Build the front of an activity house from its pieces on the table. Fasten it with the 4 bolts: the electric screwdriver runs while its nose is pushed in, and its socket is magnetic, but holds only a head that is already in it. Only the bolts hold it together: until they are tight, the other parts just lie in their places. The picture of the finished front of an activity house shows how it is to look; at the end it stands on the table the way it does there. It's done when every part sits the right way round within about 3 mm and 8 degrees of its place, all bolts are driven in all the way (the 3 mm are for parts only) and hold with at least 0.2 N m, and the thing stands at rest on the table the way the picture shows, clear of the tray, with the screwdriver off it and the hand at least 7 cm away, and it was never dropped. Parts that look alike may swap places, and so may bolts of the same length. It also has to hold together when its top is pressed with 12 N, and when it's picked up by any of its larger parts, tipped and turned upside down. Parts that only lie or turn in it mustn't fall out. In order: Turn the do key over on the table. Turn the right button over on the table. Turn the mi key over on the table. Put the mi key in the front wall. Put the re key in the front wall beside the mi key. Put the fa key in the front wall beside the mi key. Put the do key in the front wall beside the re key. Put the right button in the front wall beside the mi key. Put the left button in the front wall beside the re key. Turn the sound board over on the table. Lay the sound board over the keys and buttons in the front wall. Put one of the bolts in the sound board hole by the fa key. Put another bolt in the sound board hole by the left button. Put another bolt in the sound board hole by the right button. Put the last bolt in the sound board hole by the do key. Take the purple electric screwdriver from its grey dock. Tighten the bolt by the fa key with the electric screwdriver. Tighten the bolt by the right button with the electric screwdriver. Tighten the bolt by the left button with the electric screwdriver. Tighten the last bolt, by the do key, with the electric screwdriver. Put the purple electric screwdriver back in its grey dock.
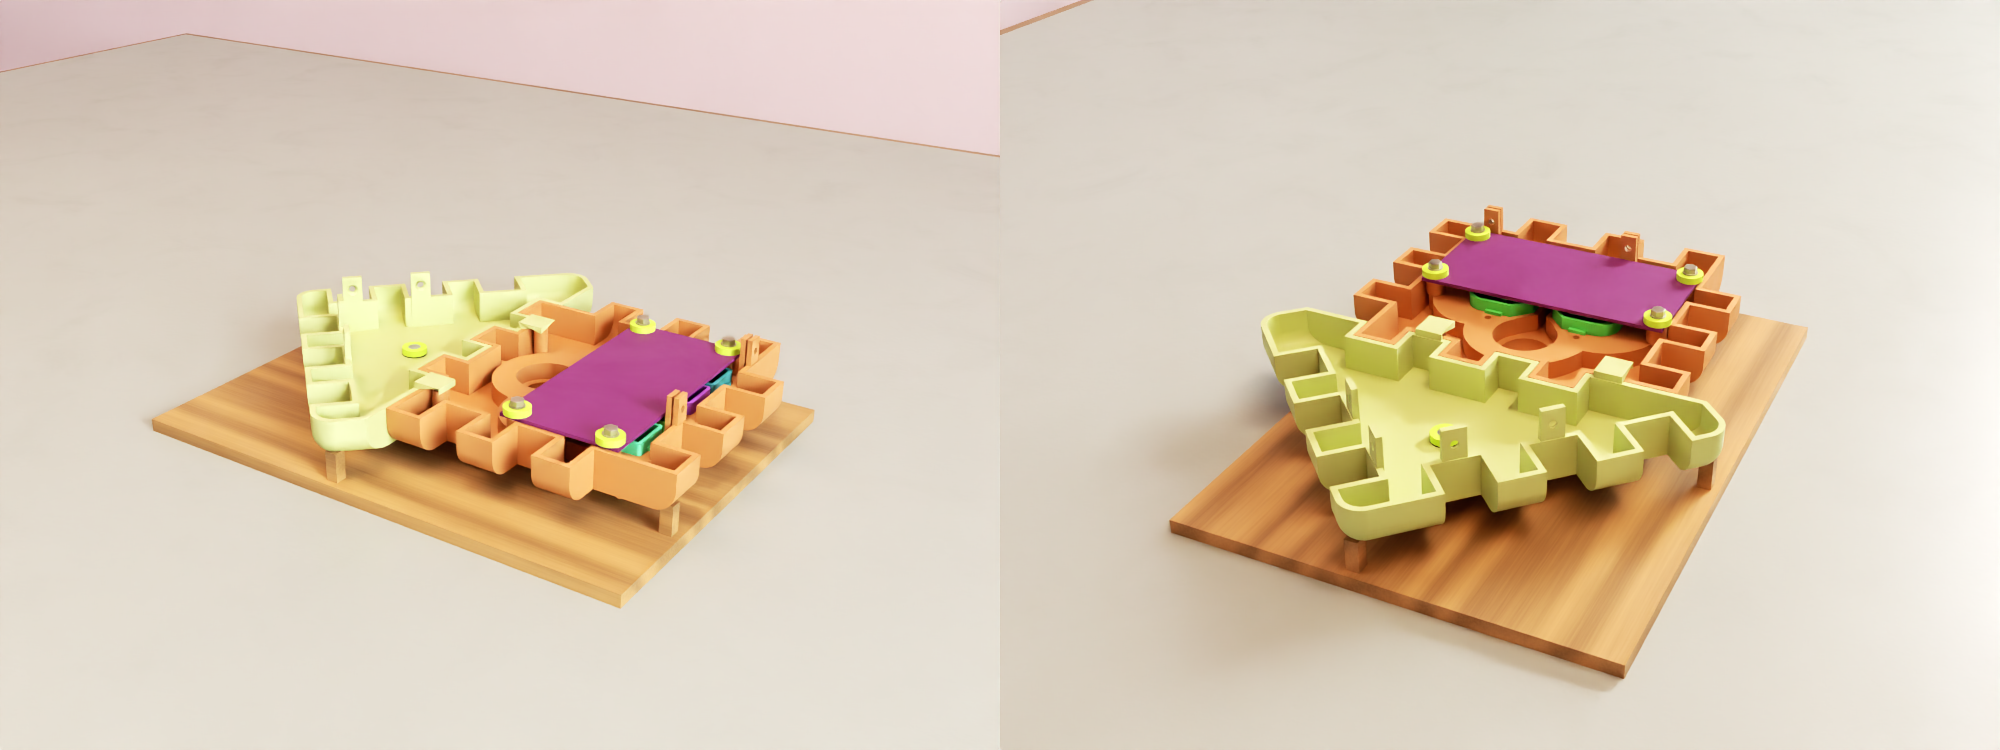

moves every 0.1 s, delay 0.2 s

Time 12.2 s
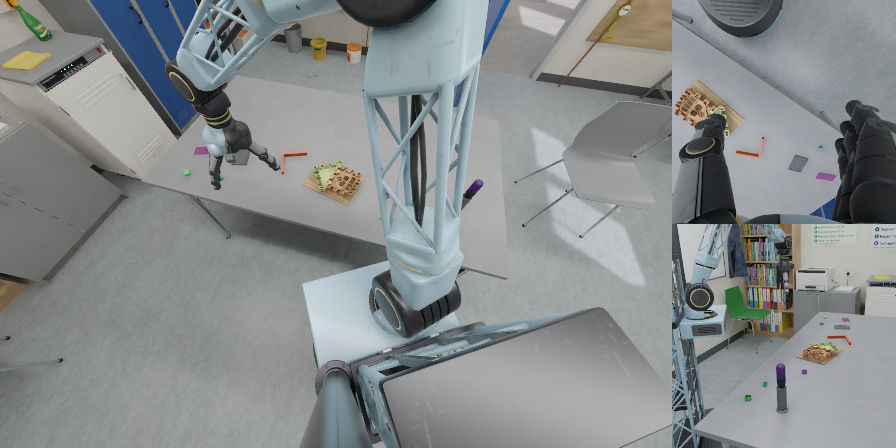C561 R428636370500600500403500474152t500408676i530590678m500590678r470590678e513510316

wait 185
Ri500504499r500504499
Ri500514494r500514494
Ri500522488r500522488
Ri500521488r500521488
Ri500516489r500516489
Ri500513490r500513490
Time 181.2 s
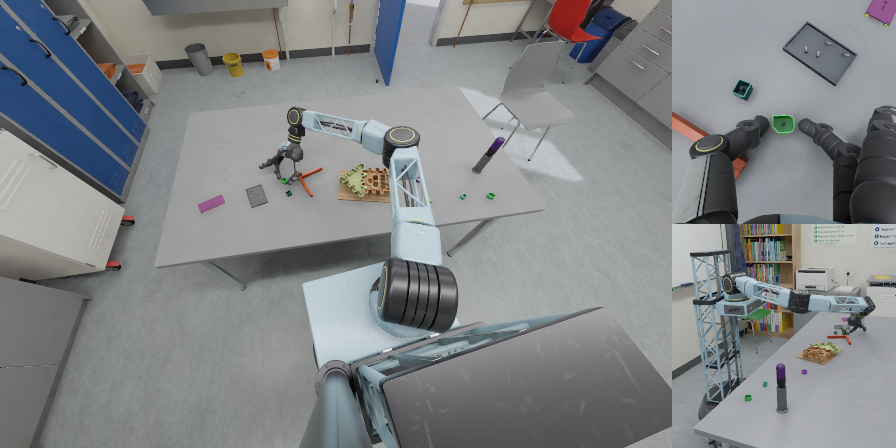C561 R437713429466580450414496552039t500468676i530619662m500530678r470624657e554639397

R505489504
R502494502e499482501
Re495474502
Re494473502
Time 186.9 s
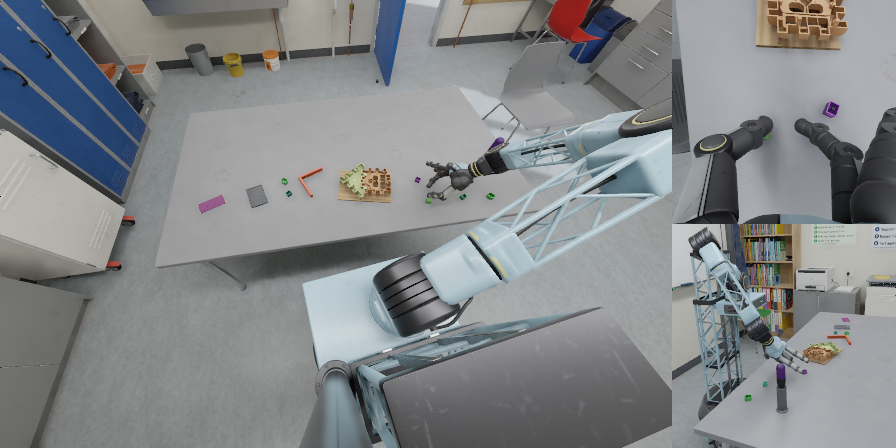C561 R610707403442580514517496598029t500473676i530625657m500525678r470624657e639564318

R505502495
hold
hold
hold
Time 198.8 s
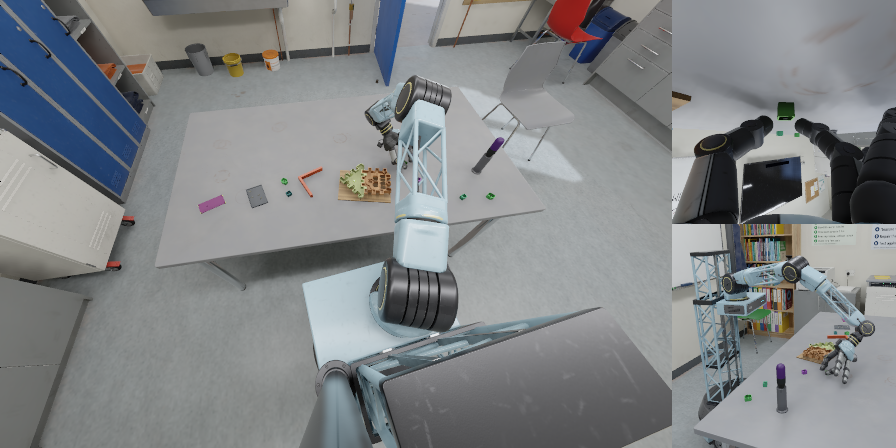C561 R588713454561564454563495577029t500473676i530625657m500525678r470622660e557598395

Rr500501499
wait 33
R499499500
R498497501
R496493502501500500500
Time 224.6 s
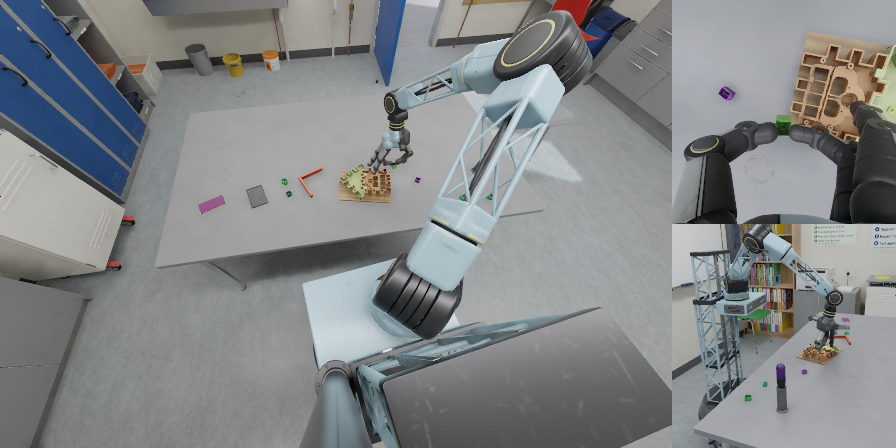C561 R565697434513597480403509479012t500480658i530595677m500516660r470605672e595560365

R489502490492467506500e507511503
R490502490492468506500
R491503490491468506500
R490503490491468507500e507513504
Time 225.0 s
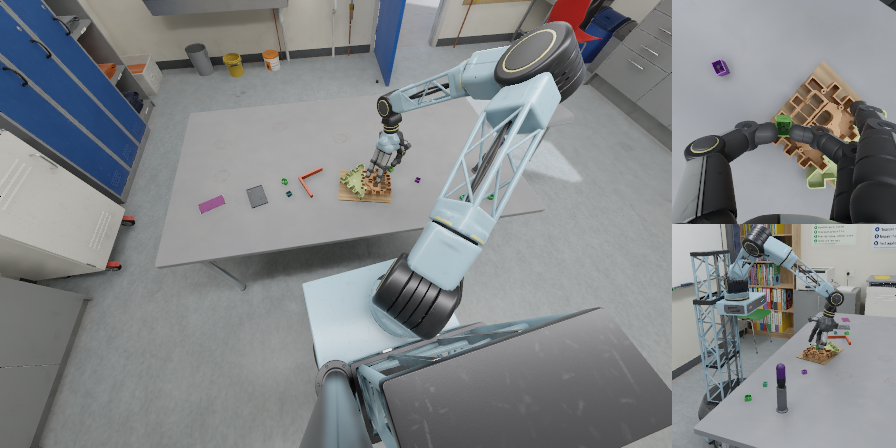C561 R560698429516596476425496434012t500481658i530595677m500516660r470605672e598564366

R490503490491468507500
R491504490491469507500
R489505491492471507500e505514505
R491507492493476506500
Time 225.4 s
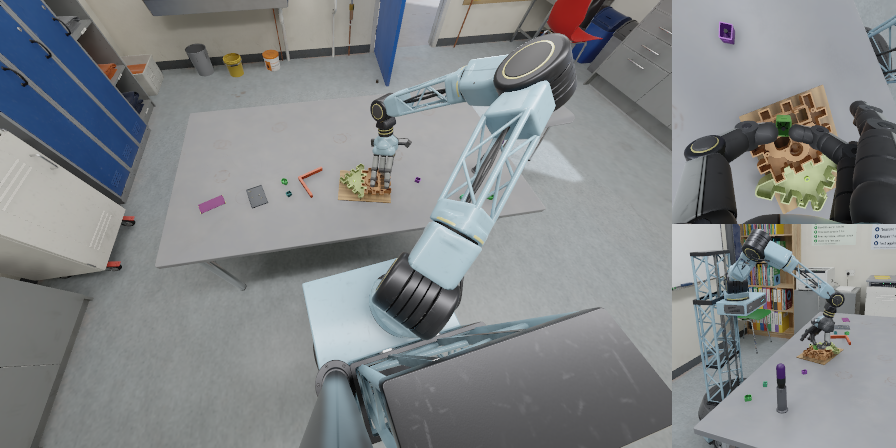C561 R556700425519594472466479408012t500481658i530595677m500516660r470605672e600569368

R495507494495483504500
R496507496497491502500
R498506498499497501500
R500504500
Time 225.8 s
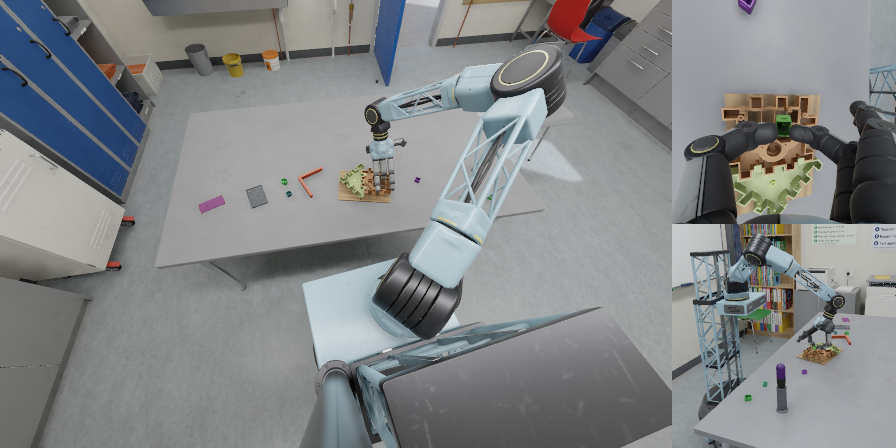C561 R554703422521593470493470405012t500481658i530595677m500516660r470605672e601573370

R500501500500500500500
hold
hold
hold
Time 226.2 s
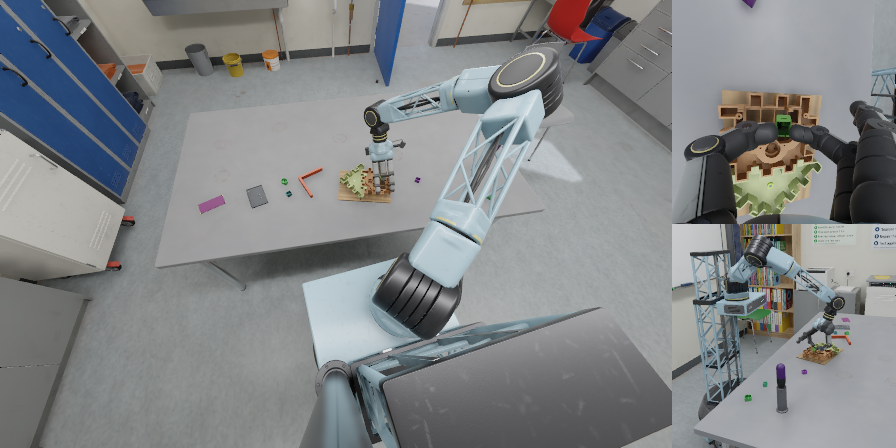C561 R553704422521593470494470405012t500481658i530595677m500516660r470605672e601574370

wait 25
R500501500499500500500
R500502499498501500500
R500503499498501500500
R500503499498501500500
R500504498
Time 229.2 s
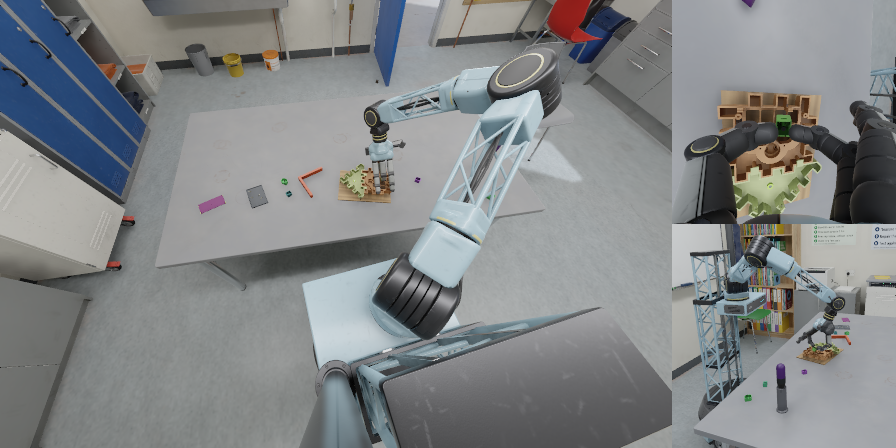C561 R553704422521592468493469405012t500481658i530595677m500516660r470605672e601575371

R501506498
R501507498
R501506498
R501505499
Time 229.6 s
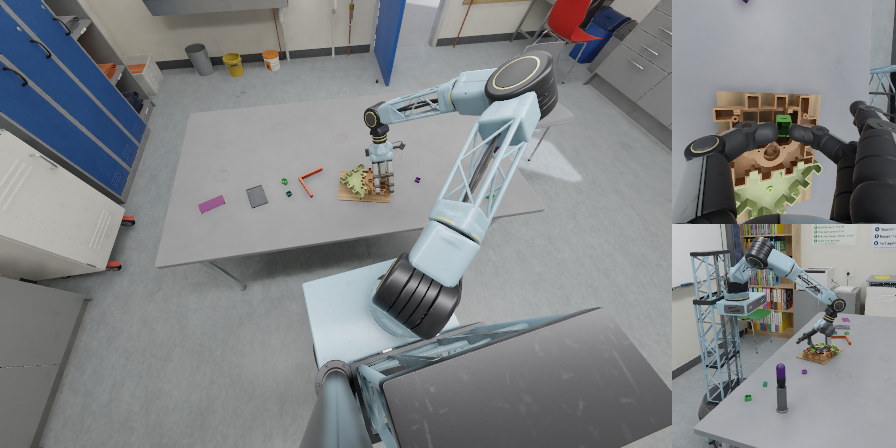C561 R554706421520592466493467406012t500481658i530595677m500516660r470605672e601577372

R501505500
R500504501
Re503505500
R499501500500501501500
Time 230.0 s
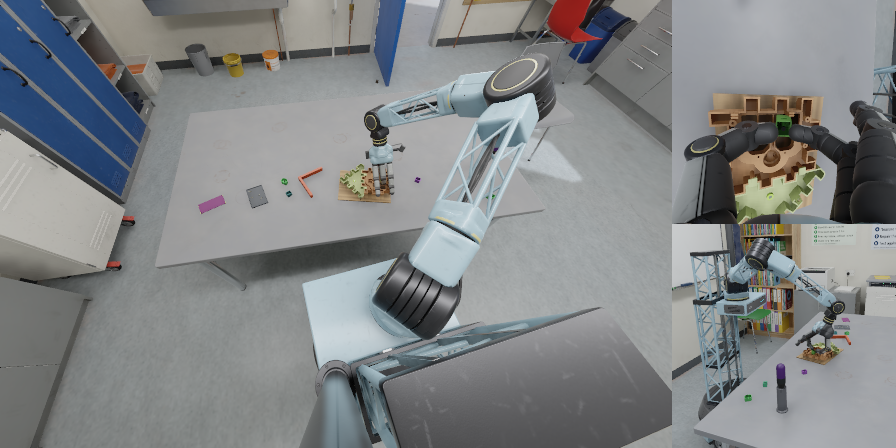C561 R554709421520592466493467406012t500481658i530595677m500516660r470605672e601578372

R499501500500501502500
R499500500500501503500
R499500500500501504500
R499501499501501505500t500504498
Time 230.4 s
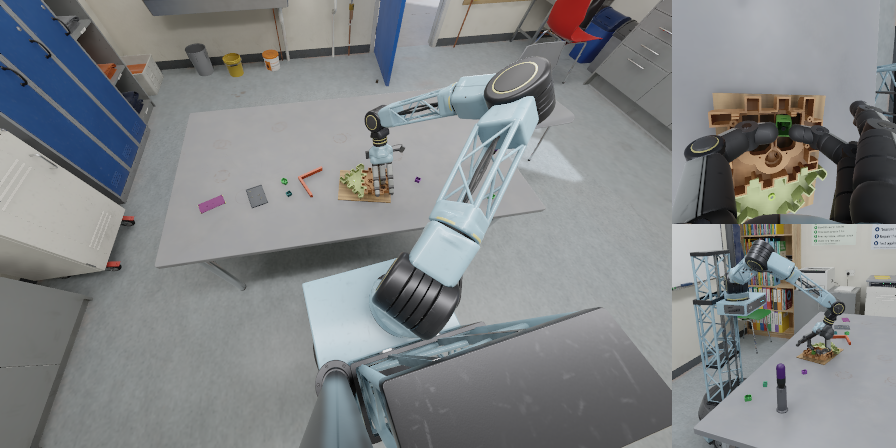C561 R554709421518592466492467406012t500481658i530595677m500516660r470605672e603579372

R499501499501501506500
R501500500500502506500
R501500500500502506500
R501500500501502505500
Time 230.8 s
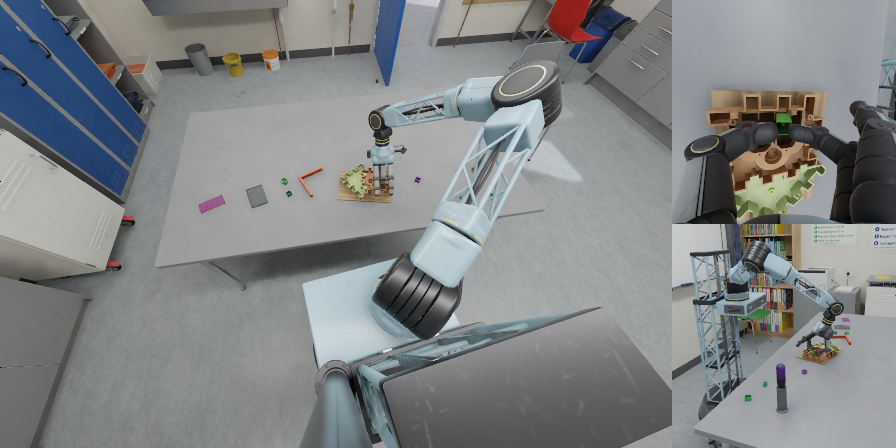C561 R553709421511594467493467406012t500481658i530595677m500516660r470605672e608581369

R501500499501502505500
R501500500500502506500
R502500500500501506500
R501499500500501506500
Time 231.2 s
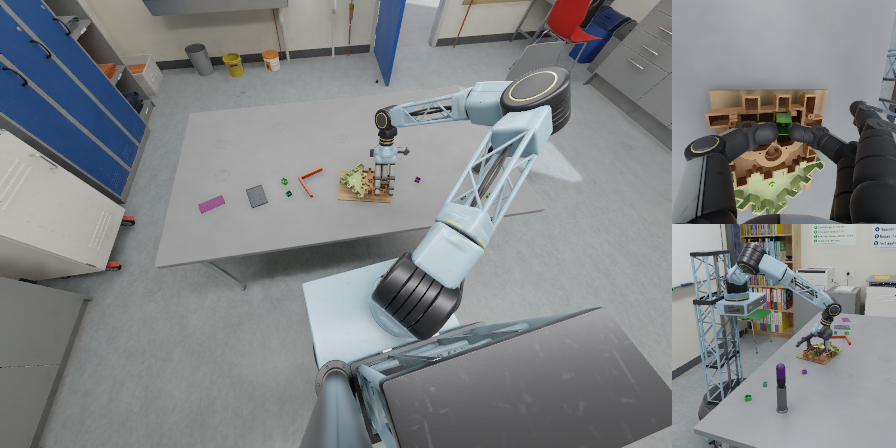C561 R554709421502594467493467406012t500481658i530595677m500516660r470605672e613582366

R501499500500502506500
R501500500501502506500
R501500499501502505500
R501500499500502505500
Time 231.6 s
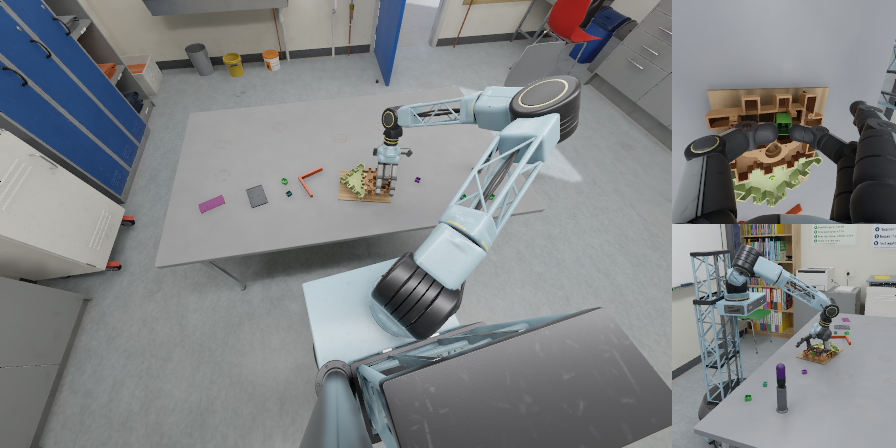C561 R554709421493594467494467406012t500481658i530595677m500516660r470605672e618585363

R501501500500501506500
R502501500501501506500
R501500500501502506500
R501500500500502504500
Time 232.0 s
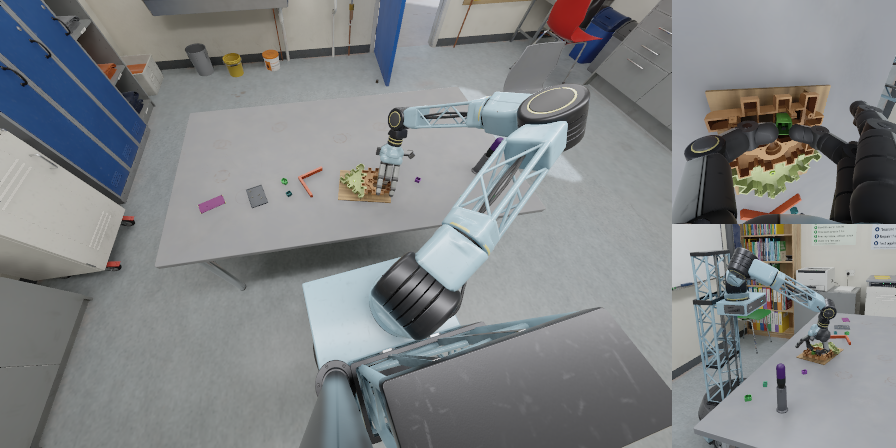C561 R554709421485594468494467406012t500481658i530595677m500516660r470605672e623588360

R501501501500501503500
R501501501501500502500
R501500501502501501500m500494497
R501500500504501500500
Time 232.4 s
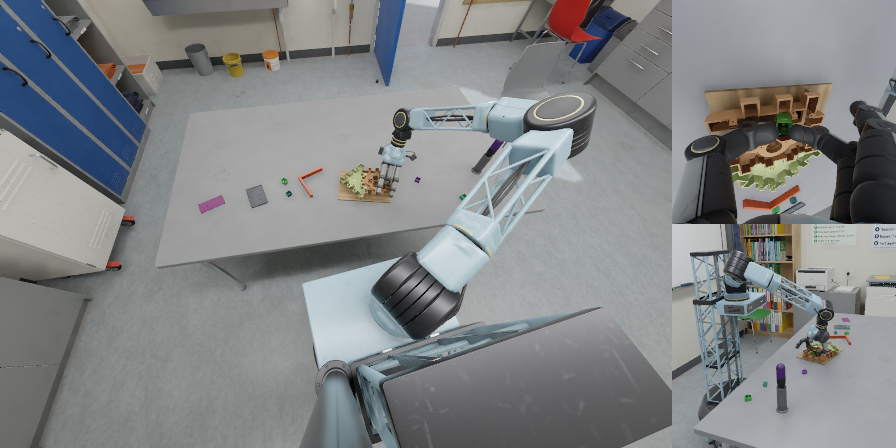C561 R554709421479593470495468406012t500481658i530595677m500516661r470605672e626589358

R501500499505500500500
R500500499506500500500
R500500499506501500500
R500500499506501500500e507496491
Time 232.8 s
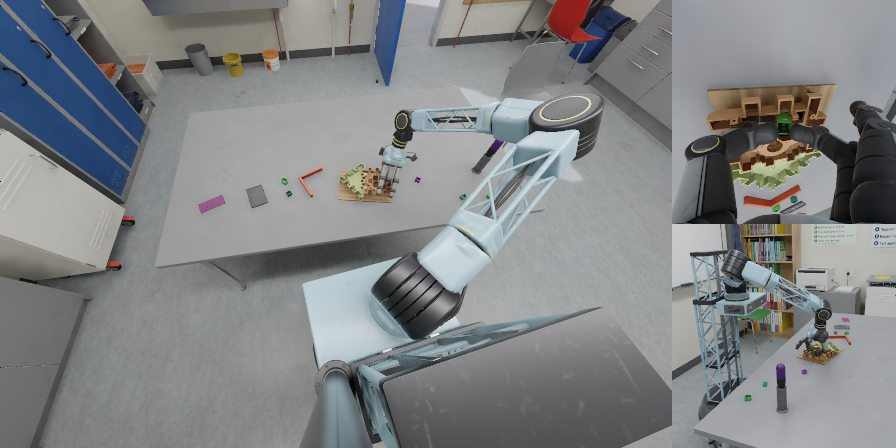C561 R554709421479594475495474404012t500481658i530595677m500517661r470605672e627587355

R500500498506500501500
R500500498506500501500
R500500499505500500500
R500501499505500500500
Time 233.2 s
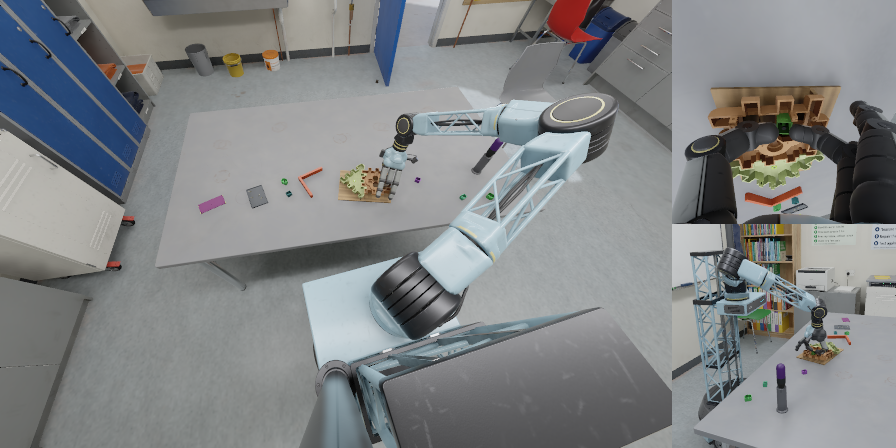C561 R554710420478596484494482402012t500481658i530595677m500517661r470605672e630585351

R500501499506500500500
R501501499506500500500
R500501499505500500500
R500501499503500500500
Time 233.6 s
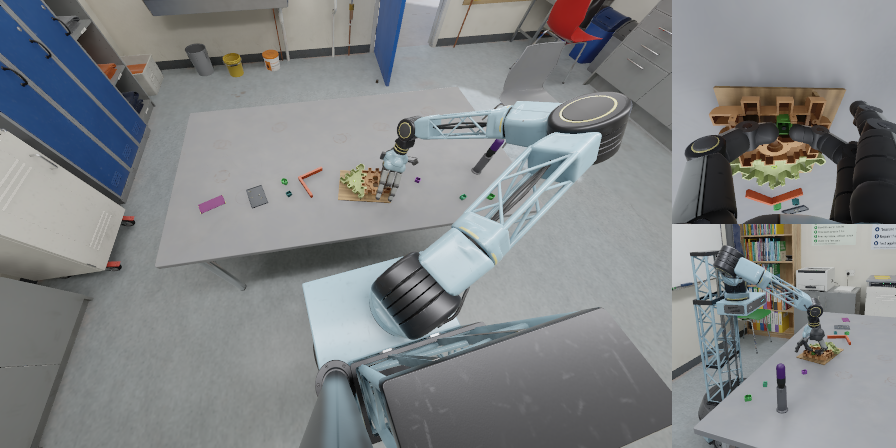C561 R554710420478597492494491401012t500481658i530595677m500517661r470605672e631582348

hold
hold
hold
hold
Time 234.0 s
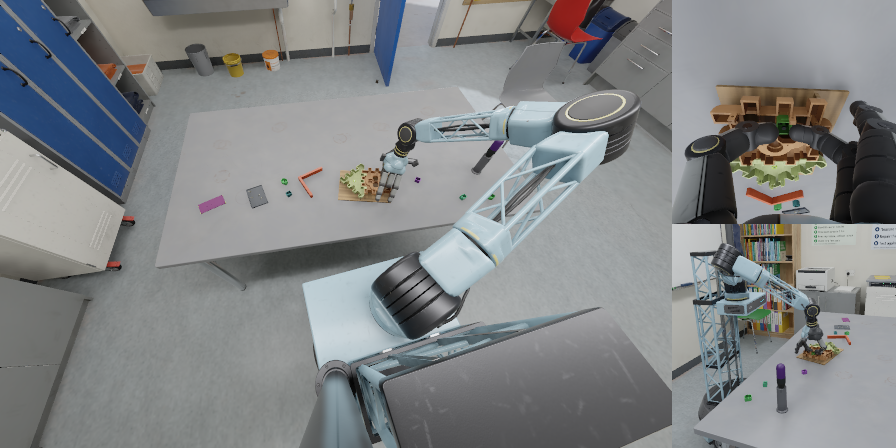C561 R554711420478598496494494400012t500481658i530595677m500517661r470605672e631581347

hold
hold
hold
Rm500493497
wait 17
Rm500493496
hold
hold
